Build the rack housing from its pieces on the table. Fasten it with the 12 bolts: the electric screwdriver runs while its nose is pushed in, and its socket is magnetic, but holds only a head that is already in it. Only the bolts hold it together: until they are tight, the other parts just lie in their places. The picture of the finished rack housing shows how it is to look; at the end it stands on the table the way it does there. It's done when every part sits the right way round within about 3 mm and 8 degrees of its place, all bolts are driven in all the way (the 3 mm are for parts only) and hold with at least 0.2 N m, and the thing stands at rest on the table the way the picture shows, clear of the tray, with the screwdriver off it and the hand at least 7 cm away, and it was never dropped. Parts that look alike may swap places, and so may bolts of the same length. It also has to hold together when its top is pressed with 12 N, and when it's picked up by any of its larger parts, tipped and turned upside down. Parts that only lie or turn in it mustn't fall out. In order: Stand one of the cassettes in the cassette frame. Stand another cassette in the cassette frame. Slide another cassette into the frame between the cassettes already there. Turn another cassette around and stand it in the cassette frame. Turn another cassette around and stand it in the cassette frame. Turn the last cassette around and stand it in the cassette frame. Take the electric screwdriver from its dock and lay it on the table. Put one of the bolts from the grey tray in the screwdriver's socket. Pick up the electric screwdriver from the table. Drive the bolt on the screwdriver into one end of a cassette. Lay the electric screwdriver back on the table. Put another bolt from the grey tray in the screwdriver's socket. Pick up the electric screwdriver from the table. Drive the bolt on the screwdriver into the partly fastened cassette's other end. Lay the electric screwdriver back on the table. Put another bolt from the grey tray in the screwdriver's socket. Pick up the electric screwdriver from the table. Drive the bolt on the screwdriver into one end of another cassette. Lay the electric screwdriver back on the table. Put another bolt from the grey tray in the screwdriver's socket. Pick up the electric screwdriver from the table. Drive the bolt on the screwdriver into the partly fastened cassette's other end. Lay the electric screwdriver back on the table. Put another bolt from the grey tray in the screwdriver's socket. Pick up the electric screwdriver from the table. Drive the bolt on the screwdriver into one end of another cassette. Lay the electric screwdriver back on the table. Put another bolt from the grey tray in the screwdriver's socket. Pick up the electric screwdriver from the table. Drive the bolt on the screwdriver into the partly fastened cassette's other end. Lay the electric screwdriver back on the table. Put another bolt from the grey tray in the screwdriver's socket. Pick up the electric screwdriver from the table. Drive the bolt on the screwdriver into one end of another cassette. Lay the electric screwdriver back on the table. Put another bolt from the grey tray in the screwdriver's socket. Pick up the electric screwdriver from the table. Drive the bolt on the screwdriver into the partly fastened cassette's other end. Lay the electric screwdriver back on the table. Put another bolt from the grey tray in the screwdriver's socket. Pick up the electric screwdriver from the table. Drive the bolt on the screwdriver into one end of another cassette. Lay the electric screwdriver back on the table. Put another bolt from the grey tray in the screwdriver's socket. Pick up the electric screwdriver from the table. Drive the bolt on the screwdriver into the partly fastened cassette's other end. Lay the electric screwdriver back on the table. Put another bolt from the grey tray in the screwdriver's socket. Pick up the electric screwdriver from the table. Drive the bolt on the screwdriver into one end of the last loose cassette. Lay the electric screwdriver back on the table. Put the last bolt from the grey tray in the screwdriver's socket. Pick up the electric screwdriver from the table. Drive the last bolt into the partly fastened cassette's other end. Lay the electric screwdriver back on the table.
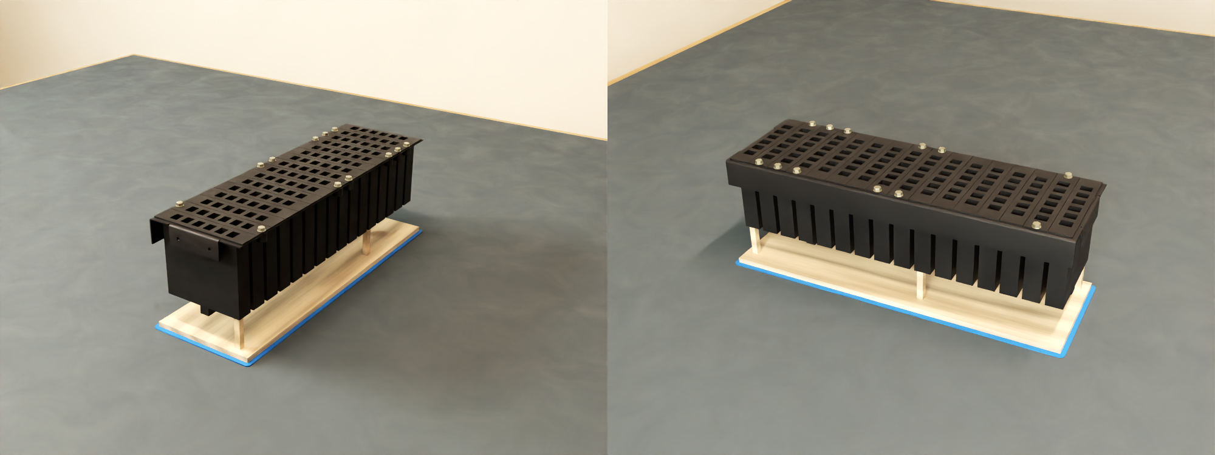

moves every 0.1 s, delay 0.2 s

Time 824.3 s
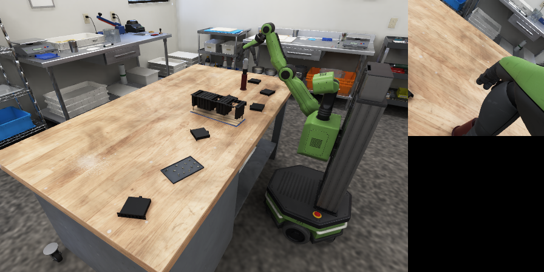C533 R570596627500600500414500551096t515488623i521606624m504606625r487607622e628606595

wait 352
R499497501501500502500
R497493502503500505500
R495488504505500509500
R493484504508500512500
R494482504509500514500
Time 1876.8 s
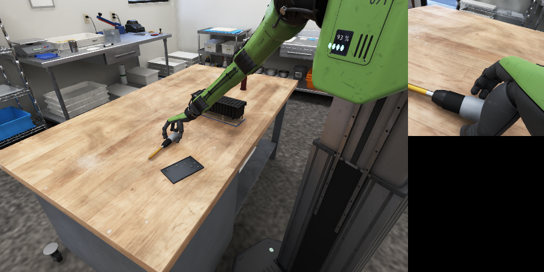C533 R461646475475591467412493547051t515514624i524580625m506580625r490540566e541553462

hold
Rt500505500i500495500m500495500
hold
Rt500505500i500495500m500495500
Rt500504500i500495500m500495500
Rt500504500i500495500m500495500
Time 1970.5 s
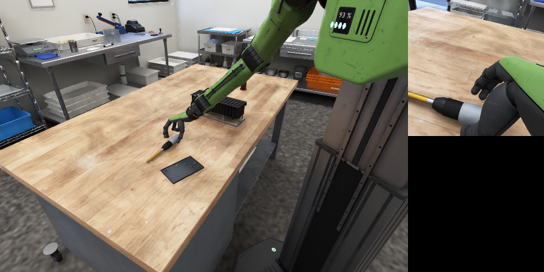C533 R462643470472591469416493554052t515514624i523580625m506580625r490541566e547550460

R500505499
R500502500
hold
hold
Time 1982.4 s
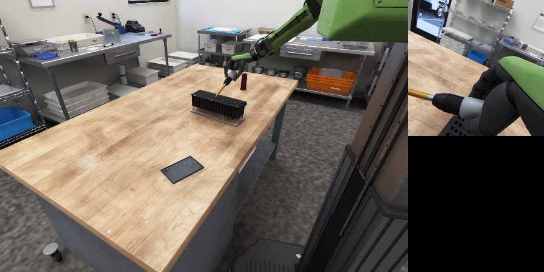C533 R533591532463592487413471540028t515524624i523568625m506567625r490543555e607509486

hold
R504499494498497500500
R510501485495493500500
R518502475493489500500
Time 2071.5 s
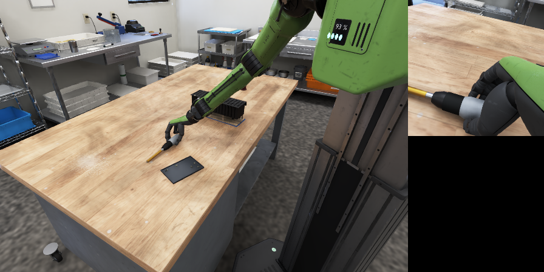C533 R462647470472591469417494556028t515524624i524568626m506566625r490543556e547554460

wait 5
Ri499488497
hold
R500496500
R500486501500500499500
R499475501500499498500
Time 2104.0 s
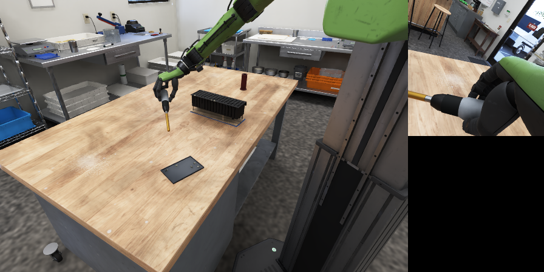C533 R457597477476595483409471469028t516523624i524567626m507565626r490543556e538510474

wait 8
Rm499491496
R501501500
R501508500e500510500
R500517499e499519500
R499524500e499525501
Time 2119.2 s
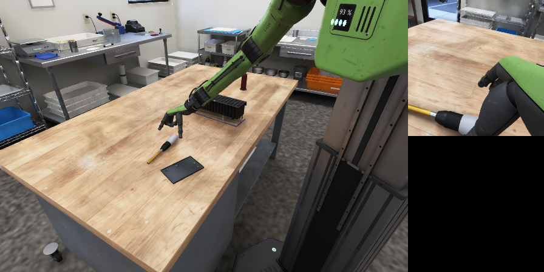C533 R460634469472589464413491548070t515488623i516603625m506543576r490540566e547544465

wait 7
R500499500t500508502i499497501
R500497502500503498500t500516501i499488501
R500493503499507496500t500516499i500488501
R501490504499512494500t500511495i500490497
R503487504500516493500t500510489i500491489
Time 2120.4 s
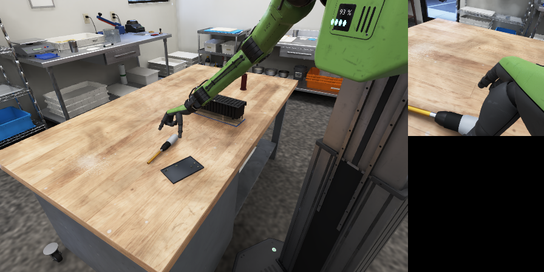C533 R460633469472589465413492549061t515495624i515598626m506543574r490540566e547543465

R505484503501518493500t501510484i501488482
R506482501502517495500t501510487i501490485
R507483499502515497500t501512493i501490493
R508486498501513498500t501510498i501490499
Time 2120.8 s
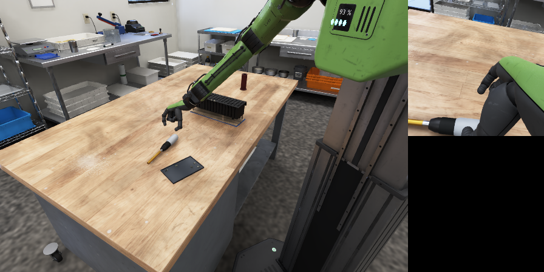C533 R461628471473592471426500567035t516512614i515581615m506543574r490540566e547535471

R508490498501510499500t501511499i501488500
R506493498501506499500i502489500
R503496499501503500500i501495500
Rt500503500i500496500
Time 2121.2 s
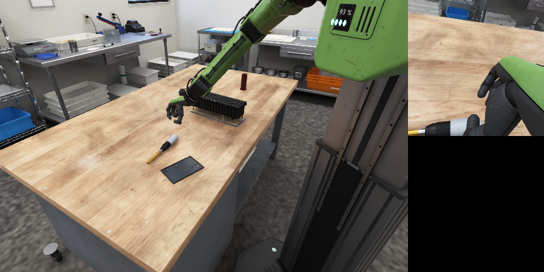C533 R464622471471593478441501581016t517525607i517568608m506543574r490540566e545527475

Rt500497500i500498499
Rt500498499i501495498m500500498r500500498
Rt500501498i501494497m500500497r500500497
R500500499t500503499m500500497r500500497 B500500505
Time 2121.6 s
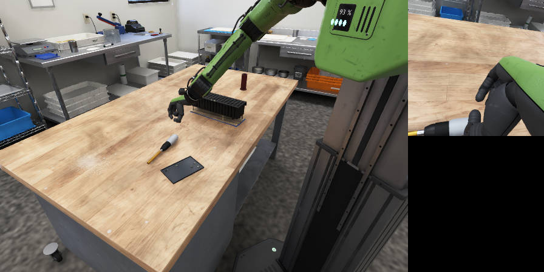C533 R465621471471593479443500582008t517530606i518561608m506543574r490540566e545526475

R496500493500498500500t500503499i500497499m500500497r500500497 B500500518
R489500482501496501500t500502500i500499500m500500497r500500497 B500500536
R482500472501494502500t500502500m500500497r500500497 B500500551
R481501468501494502500t500501502i499505503m500500502r500500504 B500500560
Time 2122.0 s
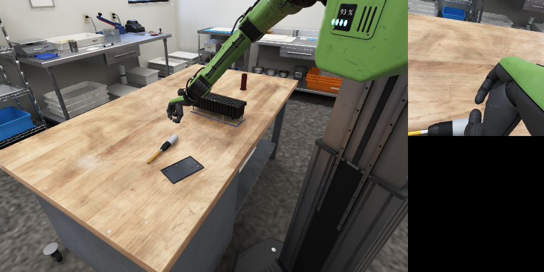C533 R462621467471593479441500580004t517531605i519556605m506543571r490540563e543527474

R486501474501495502500t500501501 B500500560
R495500487t500501501i499504502 B500500553
R502499504500500500500m500500502 B500500539
R507498520499503499500m500500502 B500500521
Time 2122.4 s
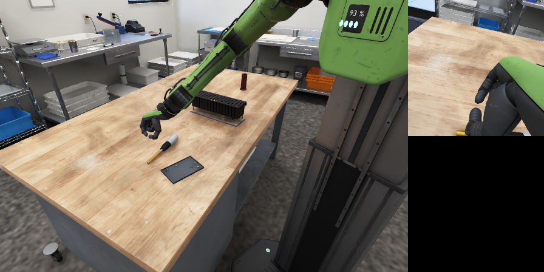C533 R442621433474593473423497563003t517533606i518559608m506543571r490540564e527536460

R510498532499506498500m500500502
R511499534499507498500m500500502
R509500525499505498500
R505500512
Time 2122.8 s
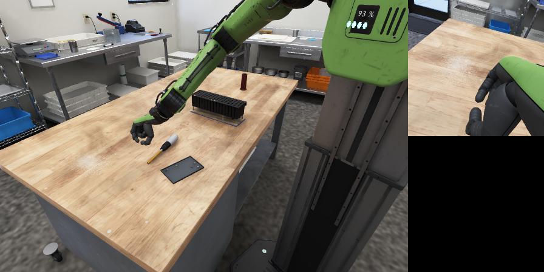C533 R439621428477593472420498561003t517534606i518561608m506543573r490540566e519531458

R503500504501501499500
R501499501
R501500501500500500500
hold
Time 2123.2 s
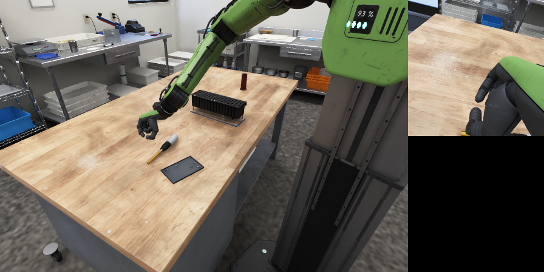C533 R442621435477593472423500564003t517534606i518561608m506543574r490540566e518526460

R500500500
hold
hold
R501500500
hold
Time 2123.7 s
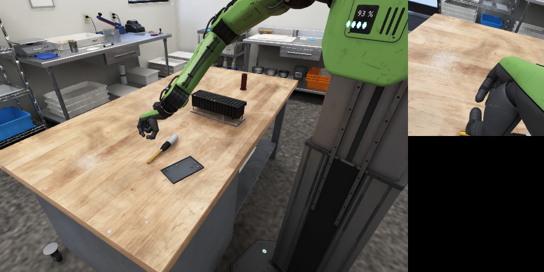C533 R442621435477593472424500564003t517534606i518561608m506543574r490540566e518526460

hold
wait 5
R500500504501504501500
R501501509503509501500
R503503515505516502500
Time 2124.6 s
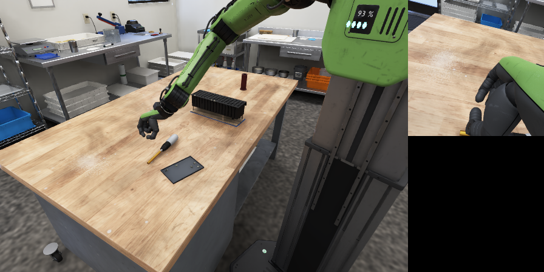C533 R442621435477593472424500564003t517534606i518561608m506543574r490540566e518526460

R505505519506522502500
R510509518506524501500
R515511513506525499500
R521513507506526497500
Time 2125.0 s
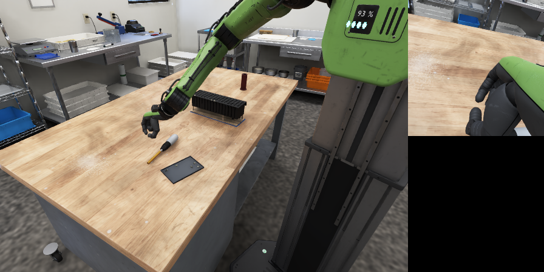C533 R443622442470594484440494580003t517534606i518561608m506543574r490540566e521531458

R526516500505525496500
R530519492504524494500
R533521485503524491500
R533520478502522490500
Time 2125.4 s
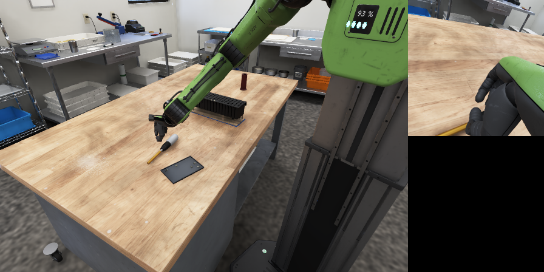C533 R452628446471596503473489596003t517534606i518561608m506543574r490540566e526545451

R532518473501519490500
R528516473500515490500
R524515476500512491500
R518511481500509493500
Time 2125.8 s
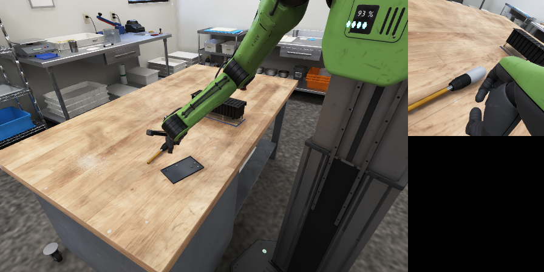C533 R466637438487598513503487599003t517534606i518561608m506543574r490540566e529558438

R512507487500506495500
R506504492500503497500
hold
hold
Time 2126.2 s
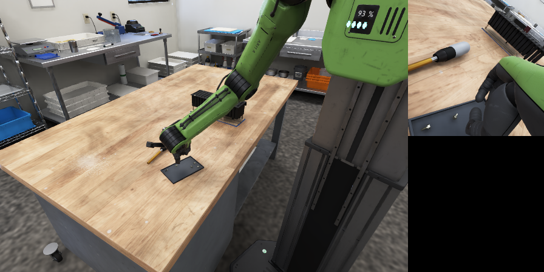C533 R475642430499599514516486598003t517534606i518561608m506543574r490540566e530564428

hold
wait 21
Rt500495500i499504499
R501500500t499488500i498512499
R500500501t498480505i497520504
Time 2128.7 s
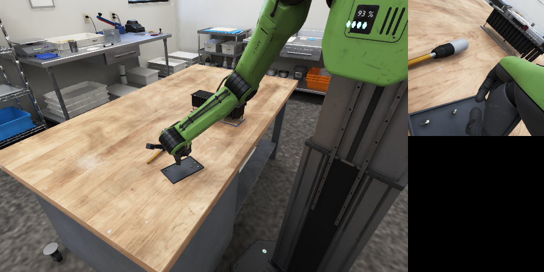C533 R475642429501599514517486598003t517534606i518561608m506543574r490540566e530565427

R497501505501500500500t496482509i497519509
R492502509502501500500t498488507
R491502512502501499500i500504504
R491502513502501499500t501497502
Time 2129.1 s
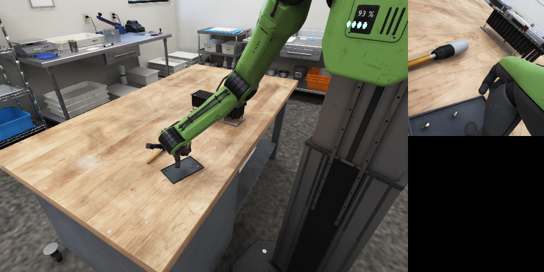C533 R475643431501599514517486597034t515513613i515582615m506543574r490540566e529565428

R491501514502501499500t500499501
R490501514502501499500
R494505510501502500500
R498509505500503500500
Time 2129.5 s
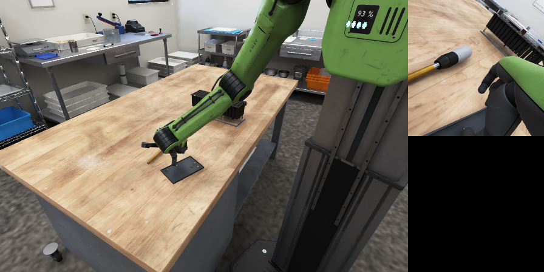C533 R470644436503598518518482597039t515509616i515584617m506543574r490540566e525564426

R501508502500503500500
R501504500t501500500
R502501499
R503500499
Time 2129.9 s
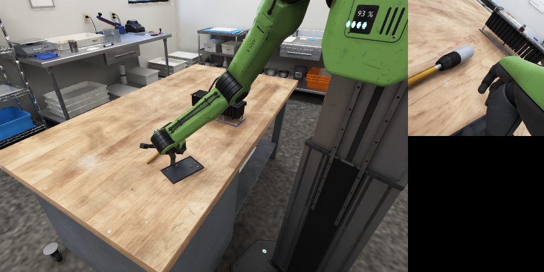C533 R470647439503598518522482596039t514510616i515584617m506543574r490540566e522564424

R503500498500501500500
R502500497
R503501497
R505501498
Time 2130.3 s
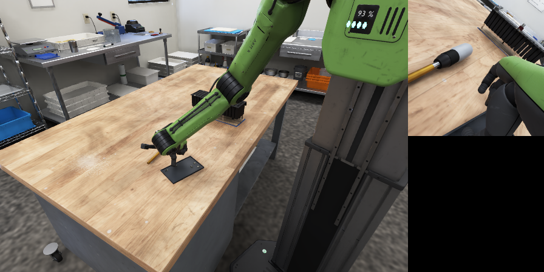C533 R471647438504598518523482596039t515510616i515584617m506543574r490540566e523565424

R506500498
R506499498
R506500499
R506500500
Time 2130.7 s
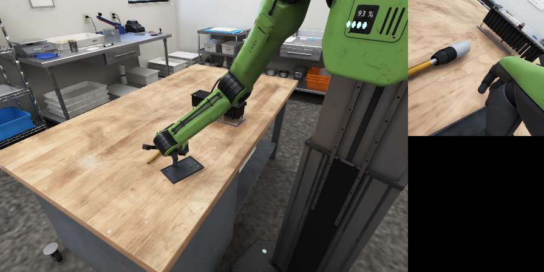C533 R472647437503598518523482596039t515510616i515584617m506543574r490540566e524565424

R505500500
R504500500
R503500501
R502500502500499500500
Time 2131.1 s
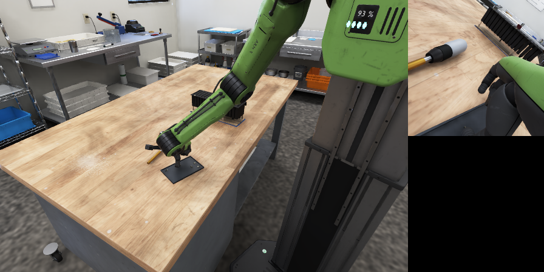C533 R475647437503598518523482596039t515510616i515584617m506543574r490540566e526565425

R500498501
R499496500500499500500t500502496i500496494
R499495499500499500500t501511491i501489491
R500495499500498500500t501511492i501489493
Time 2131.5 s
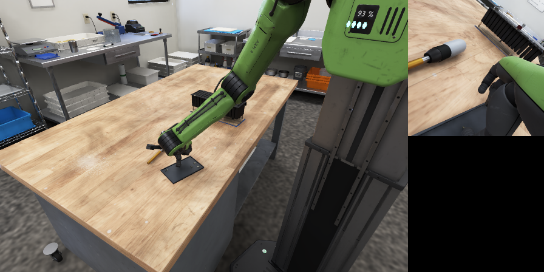C533 R475647437503598518522482596039t515510615i515584616m506543574r490540566e527565426

R502496497t501510495i501491497
R503498494499499500500t501507498i501490499
R504499490498499501500t501509499i501489499
R505499488497498501500i501494500
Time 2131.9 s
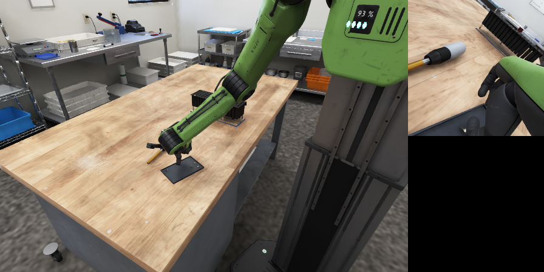C533 R476645436503598518520482596020t516522607i517571608m506543574r490540566e528564428

R505499488497498501500t501506500i501496500
R504499490t500498500i500498499
R503499493499500500500t500497499i501495498m500500498r500500499
R502499495499499500500t500501498i501494497m500500497r500500497
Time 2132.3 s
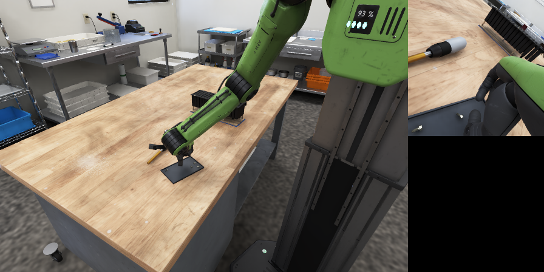C533 R477644432501599514518486597007t517531606i518562608m506543574r490540566e530565428

Ri501495498m500500497
Rm500500497r500500497
Rt500503500i500499500m500500497r500500497
Rm500500497
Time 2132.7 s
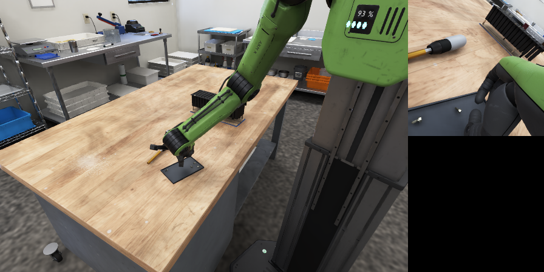C533 R478644430501599513517487598004t517531605i519556605m506543571r490540563e531565428

Rt500501502i499505503m500500502r500500505
hold
Rt500500501
Rm500500502r500500501
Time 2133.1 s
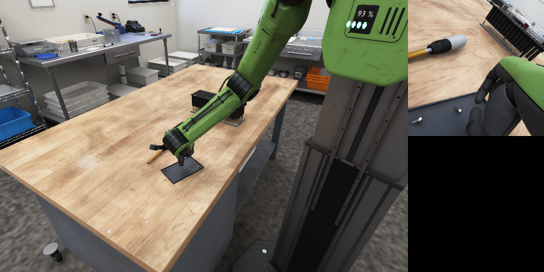C533 R478644430501599513517487598003t517533606i519558607m507543570r490540564e531565428

Rm500500502
Rm500500502
Rm500501502
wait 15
R498502500
R495504500499499500500
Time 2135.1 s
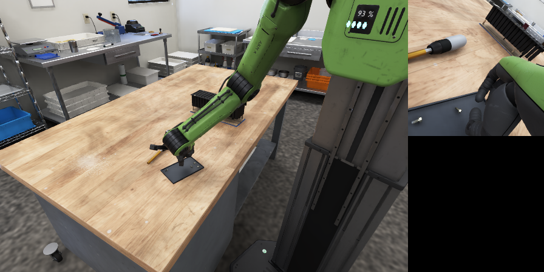C533 R478644430501599513517487598004t517533606i518561608m507544574r490540566e531565428

R493507501498498500500
R492508502498498500500
R493509501
R495509500499502500500
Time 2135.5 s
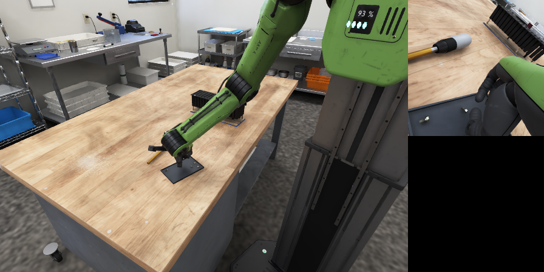C533 R476646430501599512515488598004t517533606i518561608m507544574r490540566e530565427

R497509500500503500500
R499507501500503500500
R501506501500503500500
R501504500
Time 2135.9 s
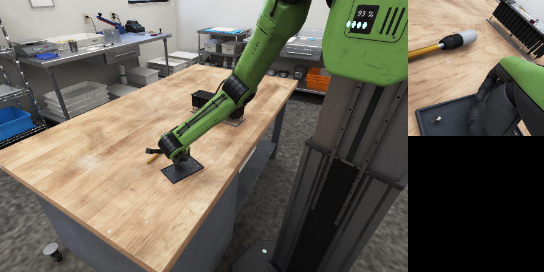C533 R474650430501599510518489598004t517533606i518561608m507544574r490540566e528566424

R500502499500501500500
hold
hold
hold
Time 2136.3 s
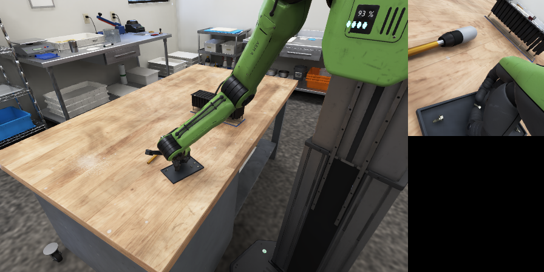C533 R474652430501599510520489597004t517534606i518561608m507544574r490540566e527567422

Ri500499500
Rt500504501i500495500
hold
R501500501i501495500
Rt500502500i501495499
Ri501495499
Rt500501500
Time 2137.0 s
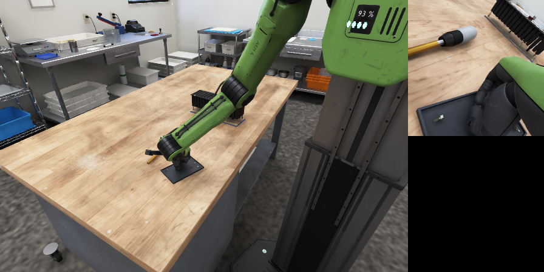C533 R474652430501599510520489597000t517538606i519556608m507544574r490540566e527567422

Rt500503500i500501500
Rt500499500i500499500
Rt500501499i500497498m500500498r500500499
Rt501502498i501495498m500500497r500500497
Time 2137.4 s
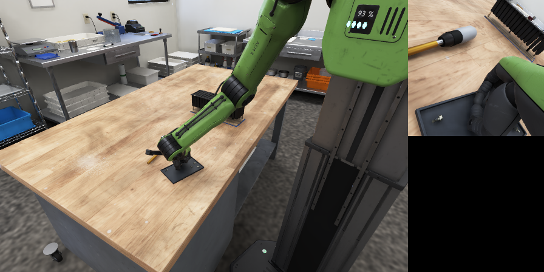C533 R474652431502599511520489597000t517539606i519552608m507544574r490540566e527567422

Rm500500497
Rm500500497r500500497
Rm500500497r500500497
R500499500i500497498m500500497r500500497
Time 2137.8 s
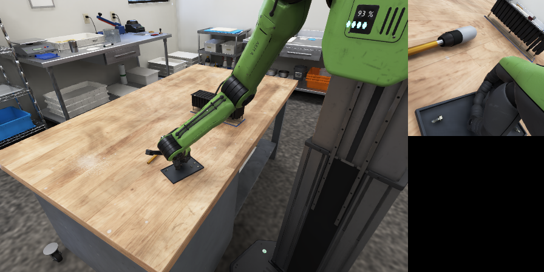C533 R474652431502599511520489597000t518539606i520552608m507544572r490540564e527567422

R500497500500498500500t500504498m500500497r500500497
R501494500500497500500m500500497r500501497
R501492500500496500500m500500497
R502491499500496500500
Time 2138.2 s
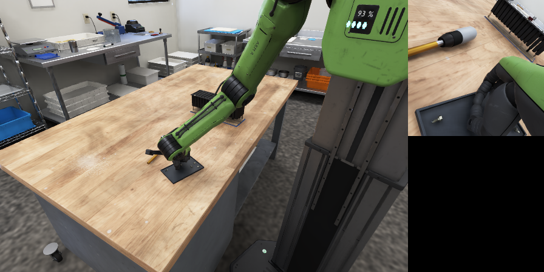C533 R474651431501599510519489598000t518539606i519551608m507544568r490540560e527566423

R503491499500496500500r500501499
R504492499500497500500
R506493499500498500500
R506494498500498500500m500501499
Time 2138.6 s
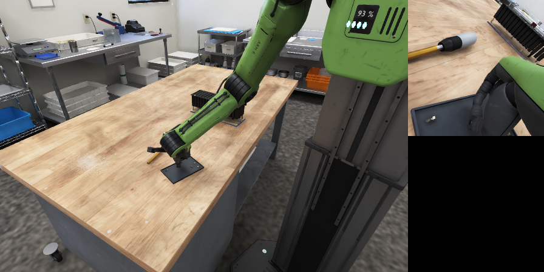C533 R475648430501599510513490599000t518539606i519552608m507544565r490542558e530565427

R506495499
R504497499500499499500
R503498499
R502499499
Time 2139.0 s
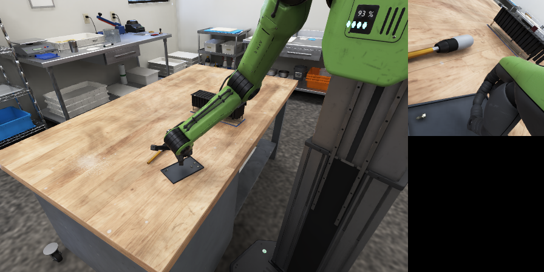C533 R477645430500599511510489599000t518539606i519552608m507545564r490542557e532564429

hold
hold
hold
hold
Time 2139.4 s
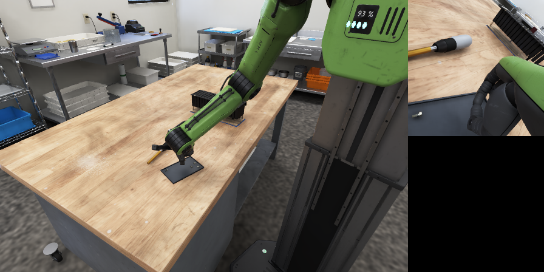C533 R478644430501599511510489599000t518539606i519552608m507545564r490542557e533564430

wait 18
R498499501500498500500
R493498502499494501500
R487497504498490501500
R482496506497486501500
R479496507497484501500
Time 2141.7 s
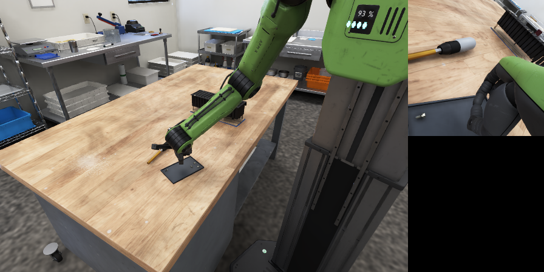C533 R476644430500600509504491599000t518539606i519552608m507545564r490542557e533564431

R478496507497483501500
R478496506497482502500
R480497506497482502500
R481498505498483502500
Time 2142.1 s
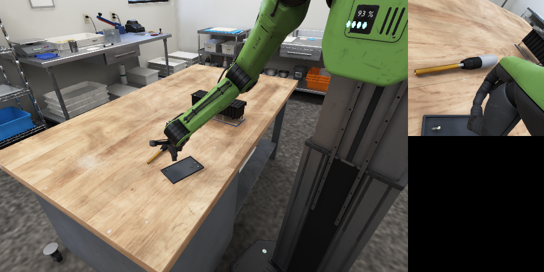C533 R467642433497600505480494598000t518539606i519551608m507545564r490542557e531560436

R480500505498483501500
R480501503498483501500
R480500503498483502500
R482500503498483502500
